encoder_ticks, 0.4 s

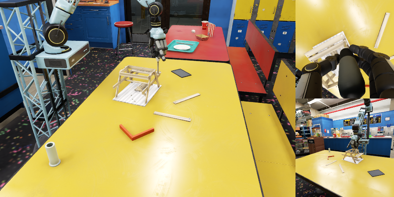R joints -35 30 -31 108 17 45 40, 679 103 245, 3 -5 -100, 72 -70 6, 23, tips 0 -20 175, 30 19 177, 0 26 178, -30 107 171. Torso joints 510. Base. Camera 826 -1326 729, -12 86 -49, 99 14 -1
1647,2390,1691,3278,2245,2562,2498,23,0,-20,175,30,19,177,0,26,178,-30,107,171,510,0,0,2048

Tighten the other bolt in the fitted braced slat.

1680,2379,1731,3281,2220,2550,2385,9,0,4,165,30,-1,169,0,5,170,-30,108,171,510,0,0,2048
